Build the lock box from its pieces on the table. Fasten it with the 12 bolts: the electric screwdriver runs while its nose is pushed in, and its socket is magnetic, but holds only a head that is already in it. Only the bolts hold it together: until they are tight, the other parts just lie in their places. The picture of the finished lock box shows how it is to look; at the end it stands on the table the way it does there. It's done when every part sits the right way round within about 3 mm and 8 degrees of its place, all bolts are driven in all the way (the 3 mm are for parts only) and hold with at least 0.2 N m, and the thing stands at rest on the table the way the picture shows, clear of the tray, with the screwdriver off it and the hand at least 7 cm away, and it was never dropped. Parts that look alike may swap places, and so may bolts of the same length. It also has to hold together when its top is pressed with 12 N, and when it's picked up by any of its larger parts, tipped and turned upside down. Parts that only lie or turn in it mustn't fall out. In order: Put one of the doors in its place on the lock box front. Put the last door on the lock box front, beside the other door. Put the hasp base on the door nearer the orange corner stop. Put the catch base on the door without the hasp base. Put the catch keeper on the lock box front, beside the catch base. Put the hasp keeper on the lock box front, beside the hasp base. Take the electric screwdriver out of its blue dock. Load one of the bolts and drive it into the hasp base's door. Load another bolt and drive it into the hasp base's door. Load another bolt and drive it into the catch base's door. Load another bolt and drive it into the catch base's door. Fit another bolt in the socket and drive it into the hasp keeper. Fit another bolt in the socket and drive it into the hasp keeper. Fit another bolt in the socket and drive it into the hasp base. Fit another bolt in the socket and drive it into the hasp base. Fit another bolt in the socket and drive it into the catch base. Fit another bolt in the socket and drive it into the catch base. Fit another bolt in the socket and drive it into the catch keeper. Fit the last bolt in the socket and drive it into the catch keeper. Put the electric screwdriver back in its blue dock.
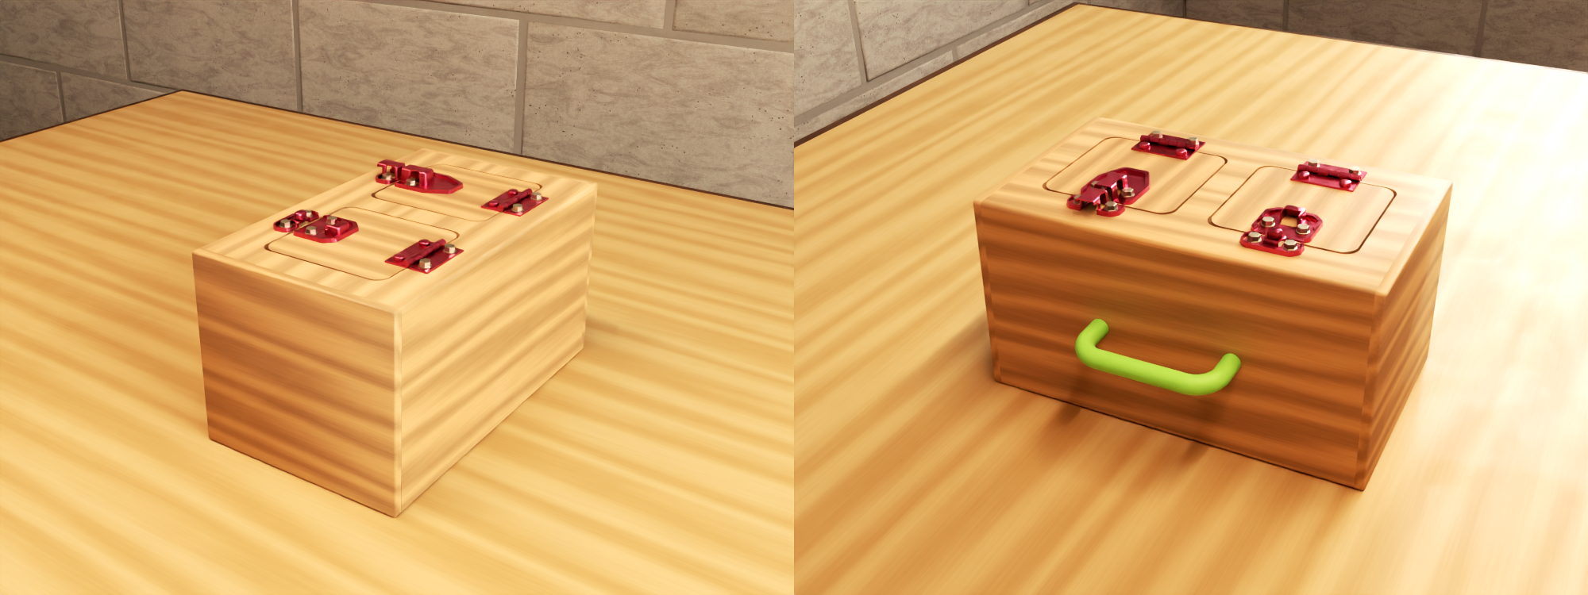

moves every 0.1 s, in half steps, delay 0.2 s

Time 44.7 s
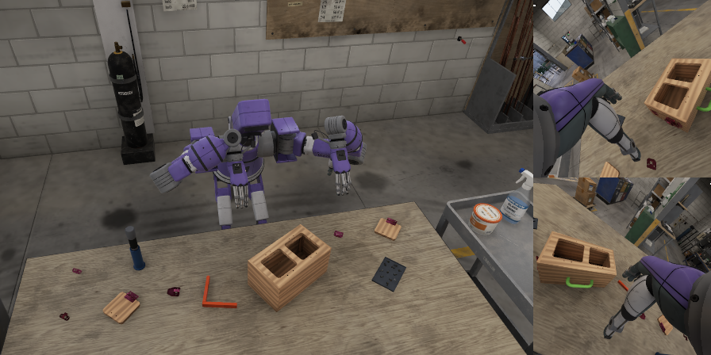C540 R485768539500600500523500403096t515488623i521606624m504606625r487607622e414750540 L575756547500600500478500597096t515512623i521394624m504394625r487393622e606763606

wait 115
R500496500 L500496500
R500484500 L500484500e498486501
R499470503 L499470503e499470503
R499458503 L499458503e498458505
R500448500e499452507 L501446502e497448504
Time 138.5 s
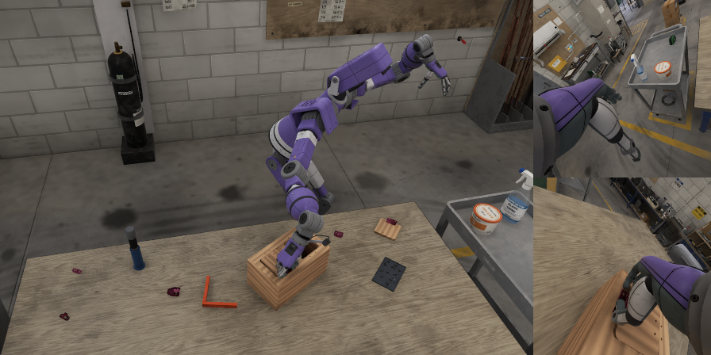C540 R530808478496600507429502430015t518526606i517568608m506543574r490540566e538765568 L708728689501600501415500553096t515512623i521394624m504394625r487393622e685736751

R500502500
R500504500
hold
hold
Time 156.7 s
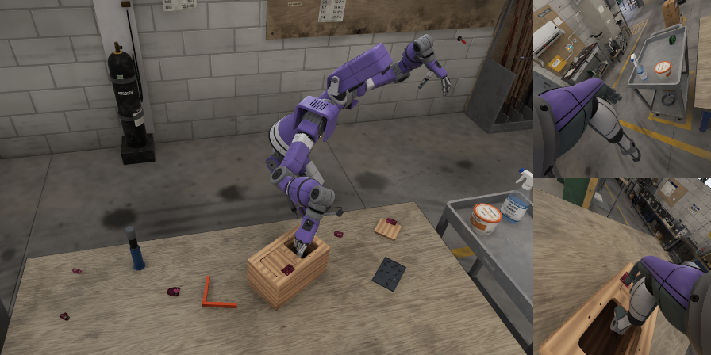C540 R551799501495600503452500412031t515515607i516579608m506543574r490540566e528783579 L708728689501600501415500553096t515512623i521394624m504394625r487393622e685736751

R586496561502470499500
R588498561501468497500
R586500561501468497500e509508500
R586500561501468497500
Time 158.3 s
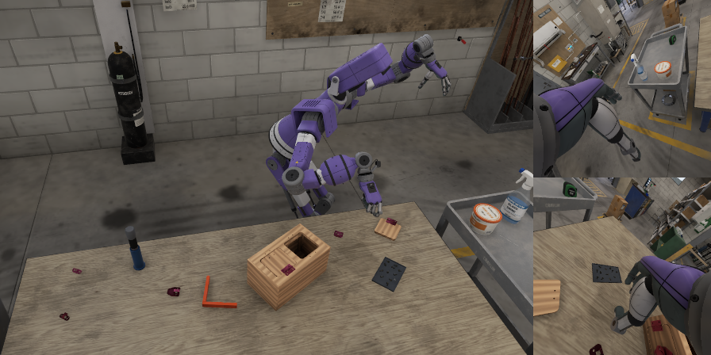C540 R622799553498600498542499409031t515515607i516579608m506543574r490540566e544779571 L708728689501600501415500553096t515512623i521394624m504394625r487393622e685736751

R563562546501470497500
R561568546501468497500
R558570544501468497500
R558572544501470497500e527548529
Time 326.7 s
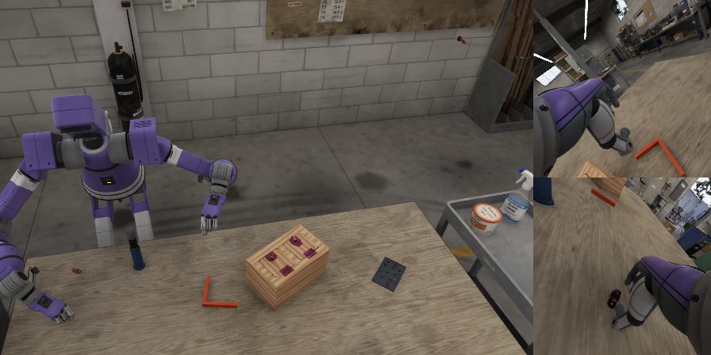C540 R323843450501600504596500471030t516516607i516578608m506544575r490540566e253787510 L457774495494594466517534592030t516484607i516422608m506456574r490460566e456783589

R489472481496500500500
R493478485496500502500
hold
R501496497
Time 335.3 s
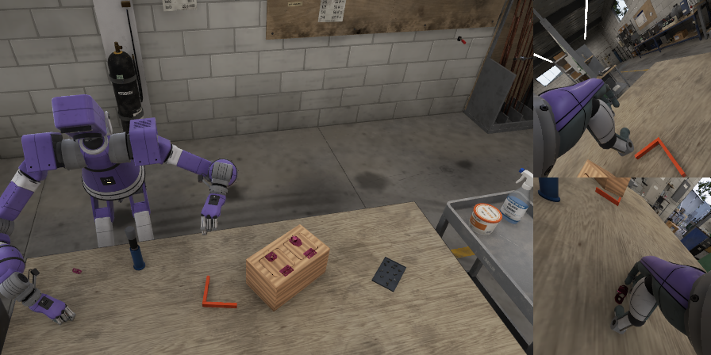C540 R322849453501600505596500473029t516516607i516578608m506544575r490540566e254791513 L457774495494594466517534592030t516484607i516422608m506456574r490460566e456783589

Ri500495500
Rt500503500i500499500
Rt500499500
R500502500t499500499i500498499m500500499r500500499
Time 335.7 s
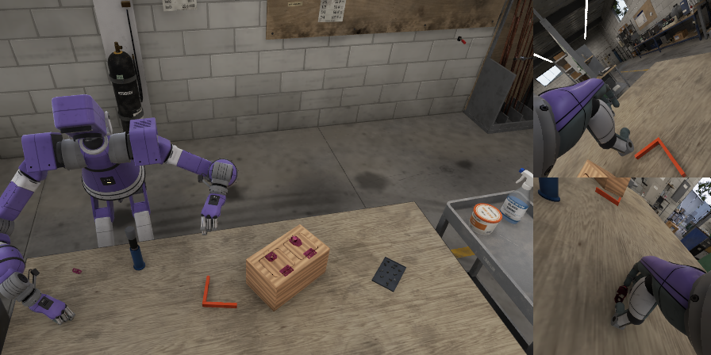C540 R322849453501600505596500473021t517521607i517572608m506544575r490540566e254791513 L457774495494594466517534592030t516484607i516422608m506456574r490460566e456783589

Ri501496499m500500497r500500497
Rt500502499i501495499
Rm500500497r500500497
Rm500500497r500500497
R500502500m500500497
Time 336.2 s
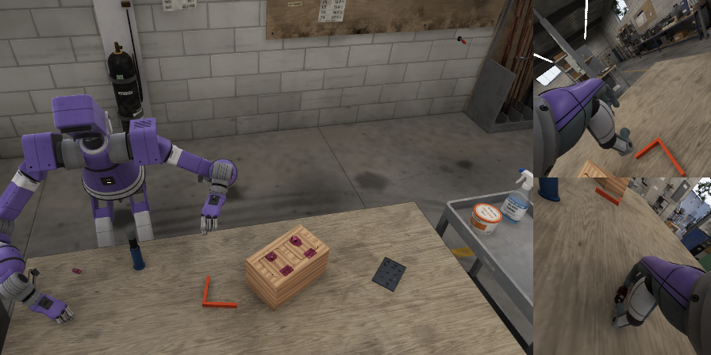C540 R322849453501600505596500473022t516521606i517571607m506544572r490540563e254792513 L457774495494594466517534592030t516484607i516422608m506456574r490460566e456783589

Rm500500497r500501498
Rm500500497
Rr500501499
Rr500501499
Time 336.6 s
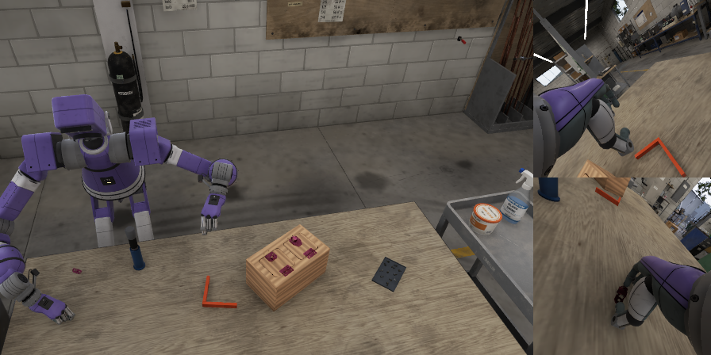C540 R322849453501600505596500473021t517521607i517571607m506544568r490541560e254792513 L457774495494594466517534592030t516484607i516422608m506456574r490460566e456783589

hold
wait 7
Re521532517
hold
hold
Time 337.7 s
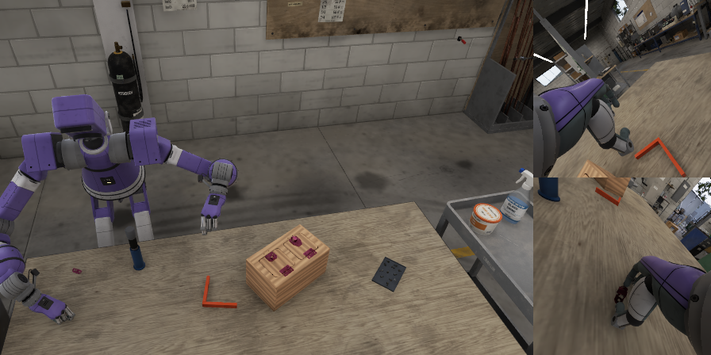C540 R322849453502600505596500473021t517521607i517571607m506544567r490542559e256794514 L457774495494594466517534592030t516484607i516422608m506456574r490460566e456783589

hold
hold
R498500501
R498496501
R502488499
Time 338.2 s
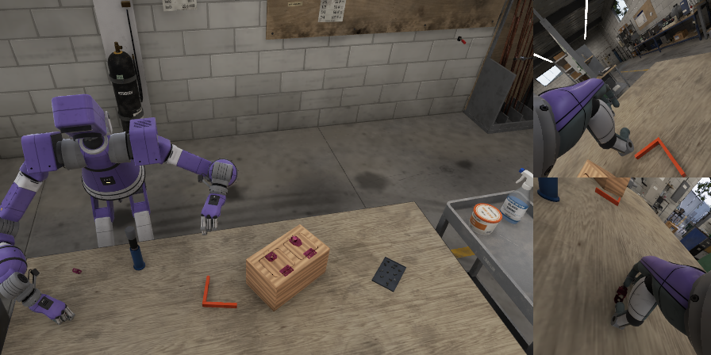C540 R322849453501600505596500473021t517521607i517571608m506544567r490542559e256795515 L457774495494594466517534592030t516484607i516422608m506456574r490460566e456783589

R507476497500498500500
R515462493500496500500
R524452489500492500500
R533440485500490500500
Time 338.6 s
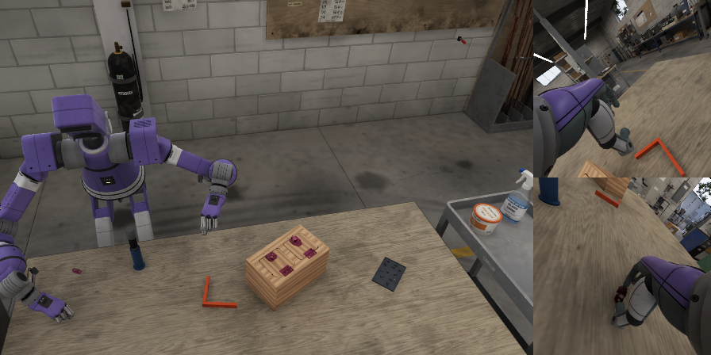C540 R324844452501600505597500474021t517521607i517571608m506544567r490542559e257794513 L457774495494594466517534592030t516484607i516422608m506456574r490460566e456783589

R541432479500488500500
R544428477500486500500
R550424475500484500500
R551424476500482500500
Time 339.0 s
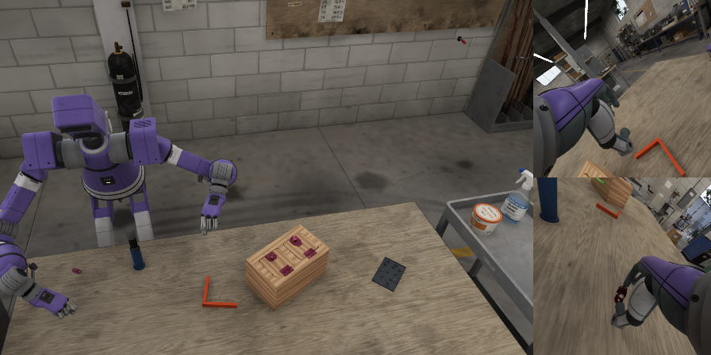C540 R332830448501600505599500483021t517521607i517571608m506544567r490542559e263790505 L457774495494594466517534592030t516484607i516422608m506456574r490460566e456783589

R550426479500482500500
R549426477500484500500
R549426477500486500500
R542436481500488500500
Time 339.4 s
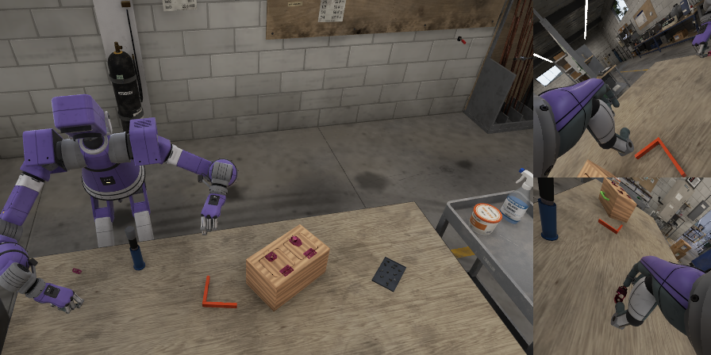C540 R343814443500600505600500496021t517521607i517571608m506544567r490542559e275782495 L457774495495594466517534592030t516484607i516422608m506456574r490460566e456783589

R533448485500488500500
R524462489500492500500
R516474492500494500500
R509488496
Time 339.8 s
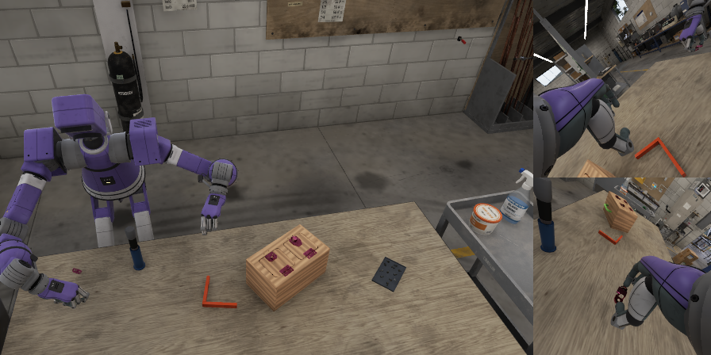C540 R350802440500600505600500504021t517521607i517571608m506544567r490542559e285774490 L457774495494594466517534592030t516484607i516422608m506456574r490460566e456783589

hold
hold
hold
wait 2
B500501501
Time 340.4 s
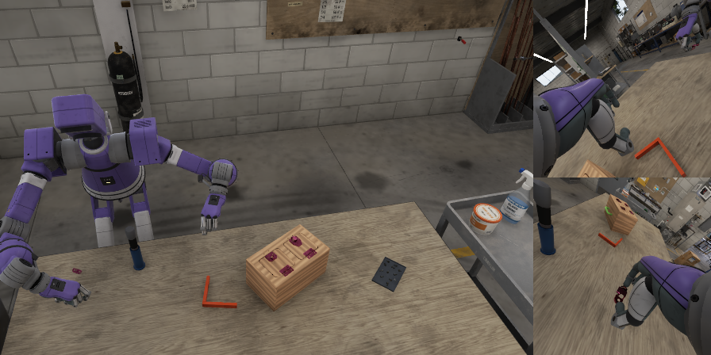C540 R351800439499600505600500506021t517521607i517571608m506544567r490542559e286773489 L457774495494594466517534592030t516484607i516422608m506456574r490460566e456783589

B500506507
B501513517
B502521528
Rt501502499 B502527535
B502530538
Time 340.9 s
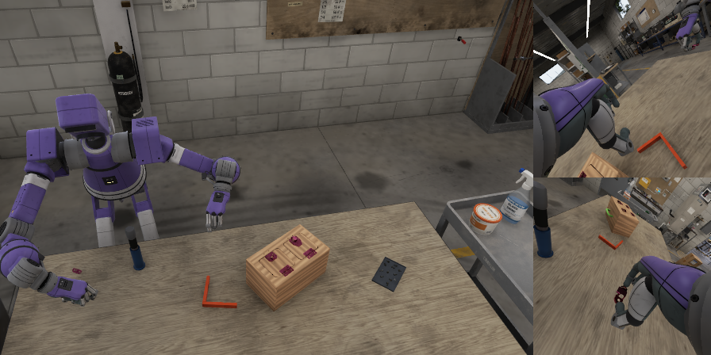C540 R363800441499600505599500510021t517521607i517571608m506544567r490542559e296773488 L466773502496594466513534593030t516484607i516422608m506456574r490460566e461783596

Rt500502499 B501530538
B501527535
B501521528
Ri500496499 B501515520
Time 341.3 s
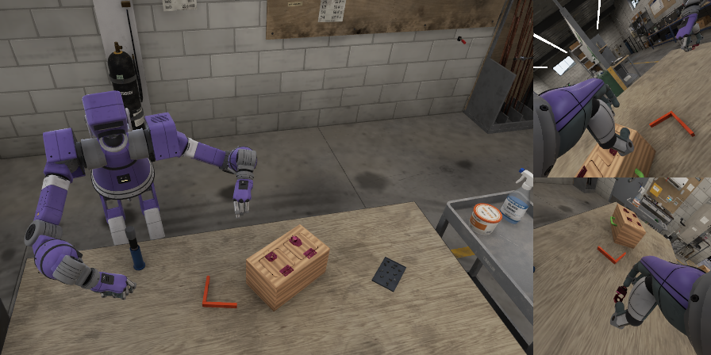C540 R393800448498600505598501522021t517521607i517571608m506544567r490542559e321773486 L488774520500594466502534594030t516484607i516422608m506456574r490460566e472783613

B501507509
B501505507
B503510513
B505518525
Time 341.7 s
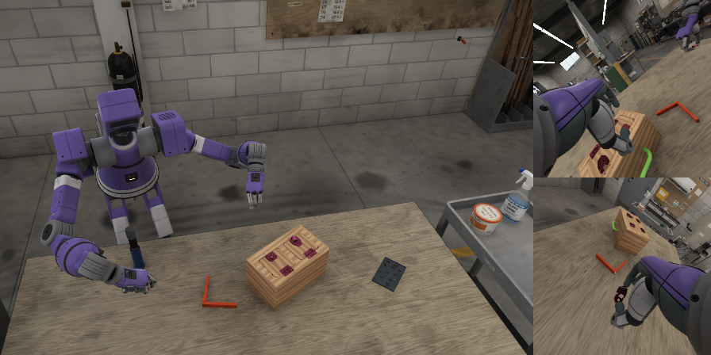C540 R403800451498600505597500526021t517521607i517571608m506544567r490542559e330772487 L495774527501594466498534594030t516484607i516422608m506456574r490460566e476783619

B507526534
B508530540
B508531540
B507528536
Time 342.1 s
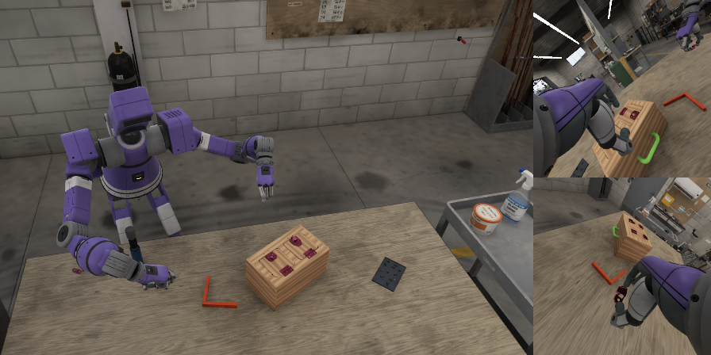C540 R427800458498600505594500535021t517521607i517571608m506544567r490542559e350773487 L511774542505594466489534593030t516484607i516422608m506456574r490460566e483783632

B506523530
B504516521
B502507510
B502504507
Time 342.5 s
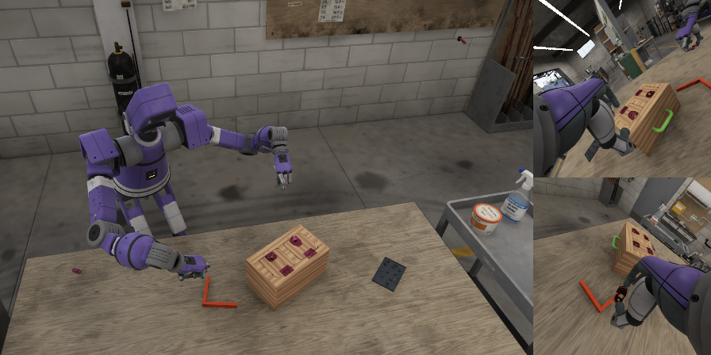C540 R450800468497600504590501543021t517521607i517571608m506544567r490542559e371772489 L526774559507594466481534592030t516484607i516422608m506456574r490460566e490783646

B505509514
B509518526
B512526537
Rt499502499 B514530542
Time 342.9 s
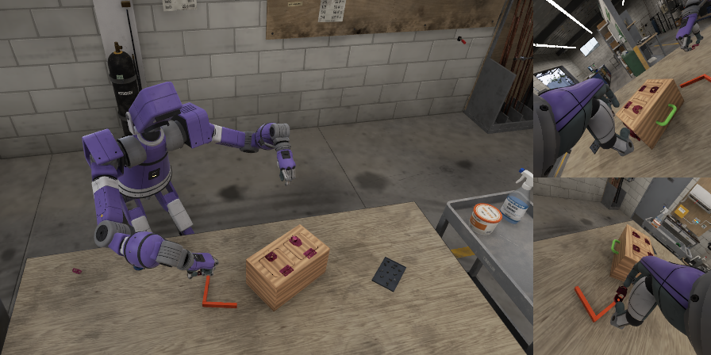C540 R459800471498600505588500547021t517521607i517571608m506544567r490542559e380773489 L531773566509594467477534591030t516484607i516422608m506456574r490460566e492783651

B514530541
B512527537
B510521529
B506513519
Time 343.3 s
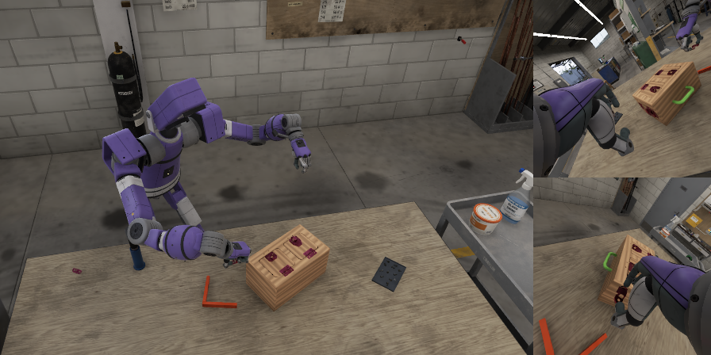C540 R489800486497600504582500557021t517521607i517571608m506544567r490542559e408773494 L549774588513594468466534588030t516484607i516422608m506456574r490460566e499783668

B503505509
B505506510
B511513522
B517522536
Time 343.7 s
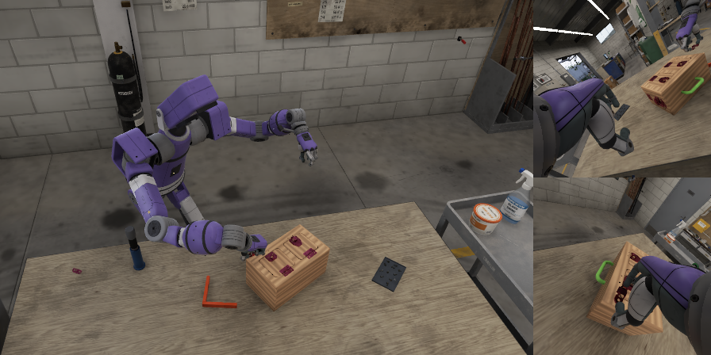C540 R498800491497600504579500561021t517521607i517571608m506544567r490542559e417772496 L553773596515594469462534586030t516484607i516422608m506456574r490460566e501783674

B520528544
B522530546
B520526541
Ri501496498 B516520533
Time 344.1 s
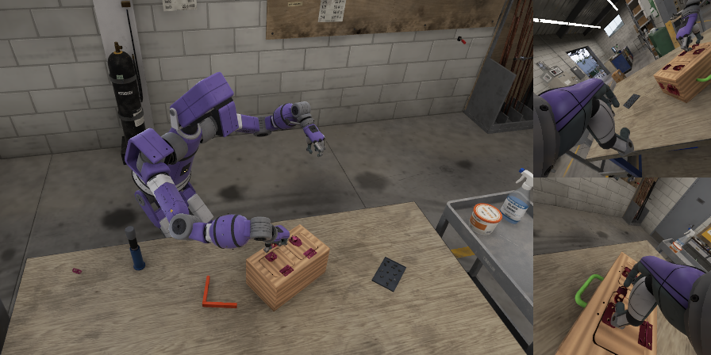C540 R526800507496600504571500570021t517521607i517571608m506544567r490542559e444773501 L568774618518594471452534581030t516484607i516422608m506456574r490460566e505783689

B508511519
hold
hold
hold
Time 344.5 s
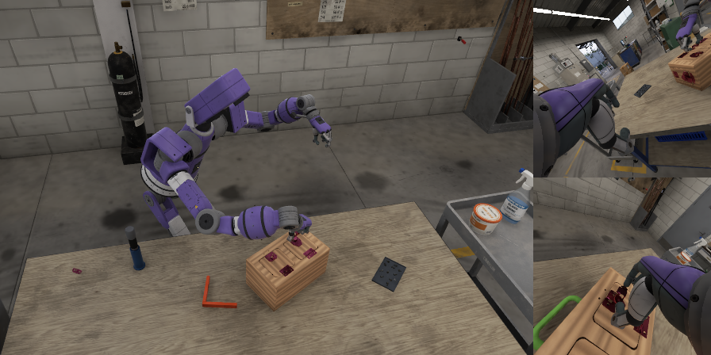C540 R539800517496600503566501575021t517521607i517571608m506544567r490542559e458772506 L574774631520594472447534577030t516484607i516422608m506456574r490460566e507783697

hold
hold
hold
hold
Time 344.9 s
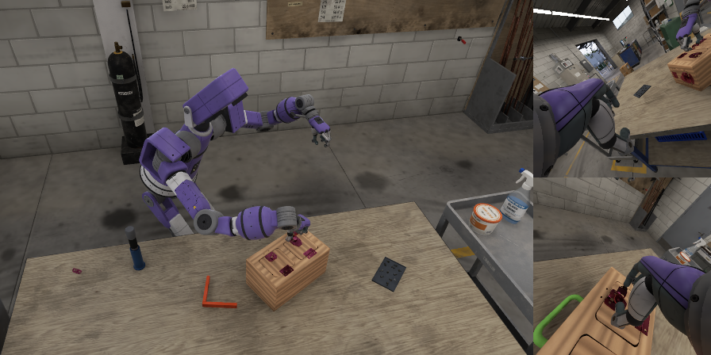C540 R538800517496600503567500575021t517521607i517571608m506544567r490542559e457773506 L574774630520594472447534578030t516484607i516422608m506456574r490460566e506783697

hold
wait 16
R497506504
R493512510
R489520518
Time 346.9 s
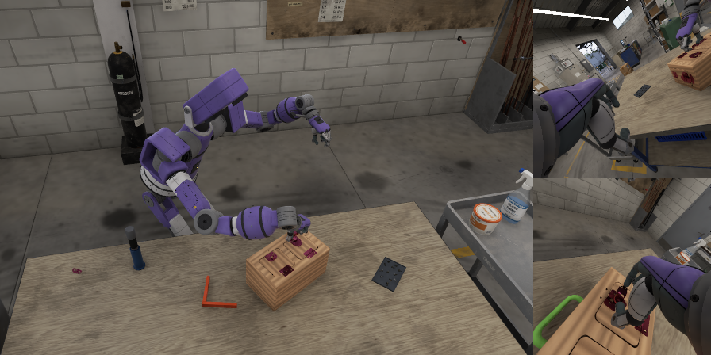C540 R538800517496600503567500575021t517521607i517571608m506544567r490542559e457773506 L573774630520594472447534578030t516484607i516422608m506456574r490460566e506783697

R486526522
R487528519
R492526515
R495522509499498498500
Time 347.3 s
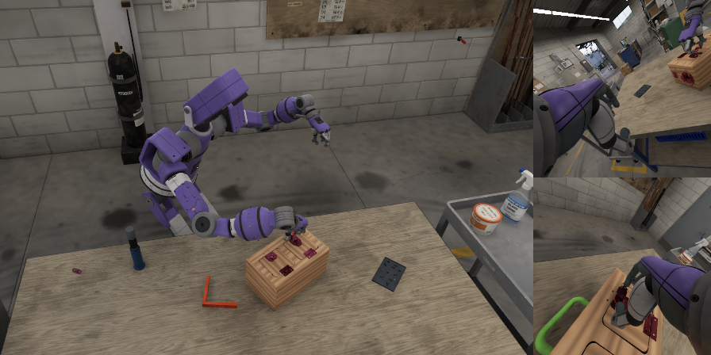C540 R536805521496600503567500575021t517521607i517571608m506544567r490542559e454778506 L573774630520594472447534578030t516484607i516422608m506456574r490460566e506783697

R497518504
R498512501500500500500
Rt499501500i500497499
R500502500t500501500i500499500
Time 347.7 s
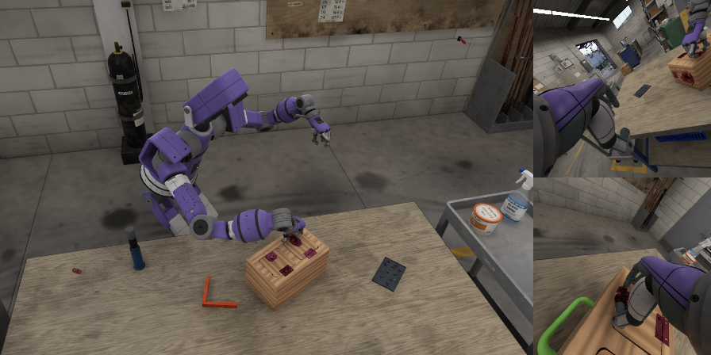C540 R535809522497600503566500575021t517521607i517571608m506544567r490542559e452780506 L573774630520594472447534578030t516484607i516422608m506456574r490460566e506783697

Rt500499500i500501500
Rt500498500i500502500
Rt500497500i500503500
Rt499495500i499506500m500500503r500499503
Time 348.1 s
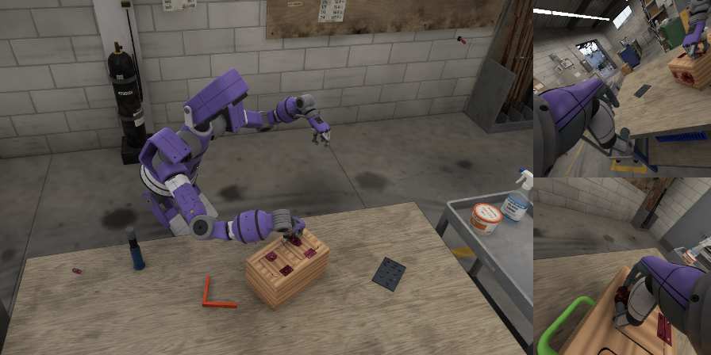C540 R535810522497600503566500575021t517521607i517571608m506544567r490542559e452780506 L573774630520594472447534578030t516484607i516422608m506456574r490460566e506783697

Rm500500505r500499505
Rm500500506r500499505
Rr500499504
Rm500500503
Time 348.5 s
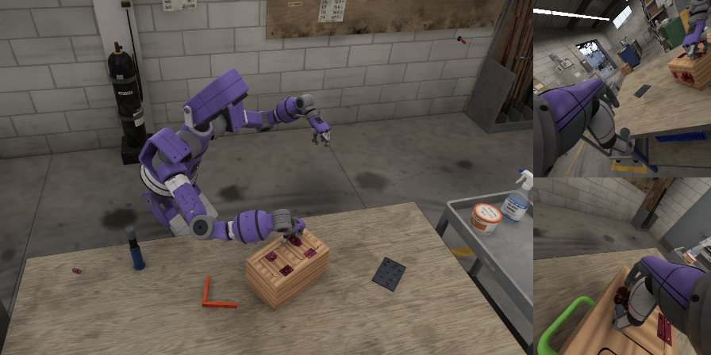C540 R535810522496600503566500575029t516516607i516577608m506543570r490541563e452780506 L573774630520594472447534578030t516484607i516422608m506456574r490460566e506783697

hold
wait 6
R500498500
R500494500
R502488499
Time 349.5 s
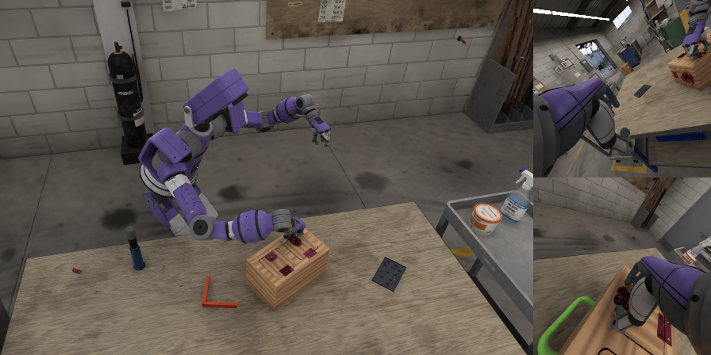C540 R535810522496600503566500575030t516516607i516578608m506543574r490540566e452780506 L573774630520594472447534578030t516484607i516422608m506456574r490460566e506783697

R503482496
R505476491
R509474482
R513476476
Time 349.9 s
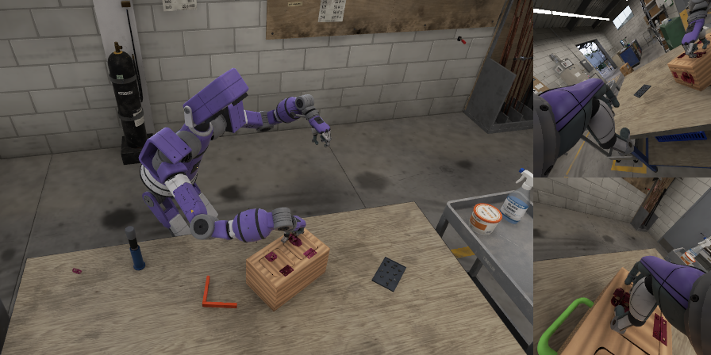C540 R535806521496600503566500575030t516516607i516578608m506543574r490540566e453778506 L573774630520594472447534578030t516484607i516422608m506456574r490460566e506783697

R514478474
R512482479
R511486486
R506494493
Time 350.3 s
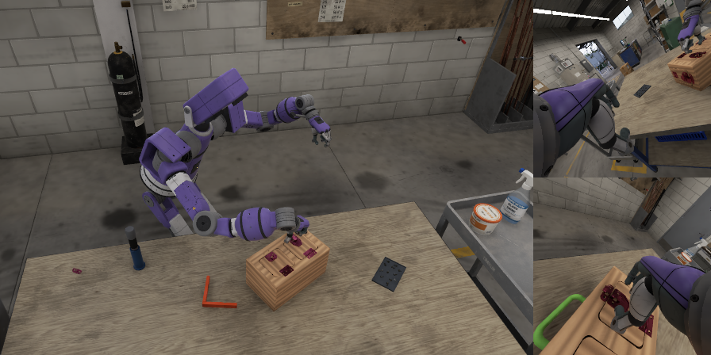C540 R538801516496600503566500575030t516516607i516578608m506543574r490540566e457773506 L573774630520594472447534578030t516484607i516422608m506456574r490460566e506783697

hold
hold
R500500500
hold
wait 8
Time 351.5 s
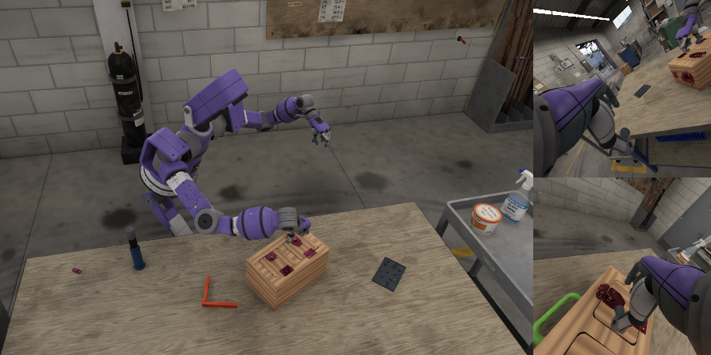C540 R539801515496600503566500575030t516516607i516578608m506543574r490540566e458772506 L573774630520594472447534578030t516484607i516422608m506456574r490460566e506783697

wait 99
R497498499
R491494495500502500500
R481488491500504500500
R465482486500508500500
R448476478500512500500
R433470469500516500500
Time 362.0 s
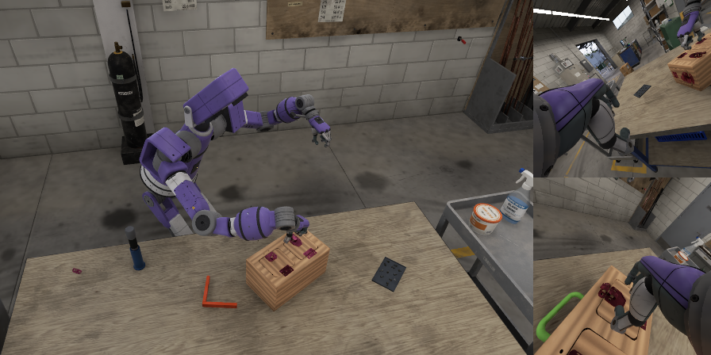C540 R535798513497600503569500573030t516516607i516578608m506543574r490540566e454773503 L574774630520594472447534578030t516484607i516422608m506456574r490460566e506783697

R421468464500518500500
R414468463500518500500
R412470462500518500500
R413470459500518500500e411488469
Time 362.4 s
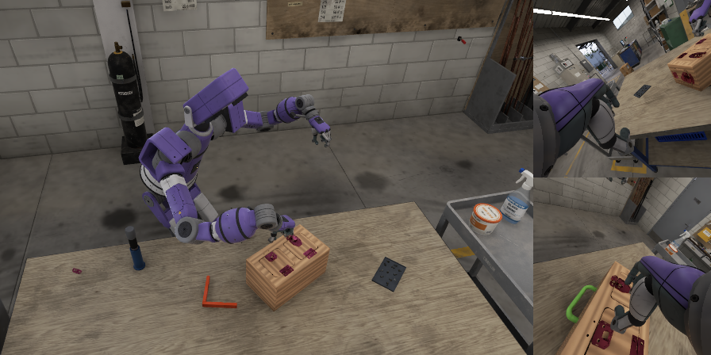C540 R518791506498600502578500563030t516516607i516578608m506543574r490540566e437775495 L573774630520594472447534578030t516484607i516422608m506456574r490460566e506783697

R413470459500518500500
R413470459500520500500
R413472459501520502500
R413472461501518502500
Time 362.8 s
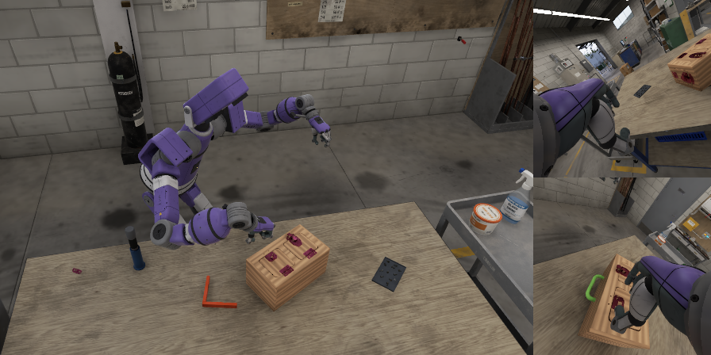C540 R499785497499600502586500551030t516516607i516578608m506543574r490540566e416772490 L573774630520594472447534577030t516484607i516422608m506456574r490460566e506783697

R411470460500518500500
R410470458500520500500
R416474462500518500500
R436480470501514502500
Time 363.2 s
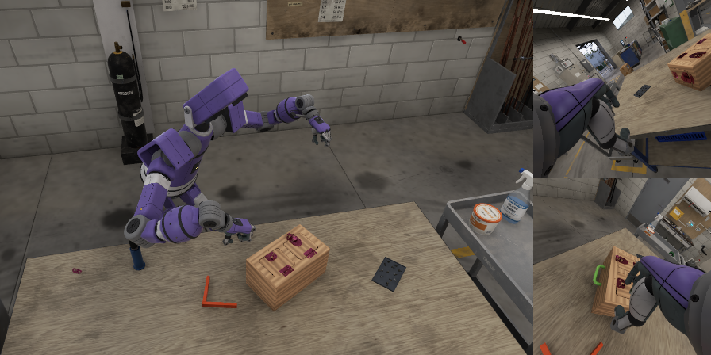C540 R480779488500600502593500538030t516516607i516578608m506543574r490540566e395764489 L573774630520594472447534577030t516484607i516422608m506456574r490460566e506783697

R456484481499508503500e440438513
R466486483498506501500e467484511
R461486483500508500500e489536510
R444486475501514502500
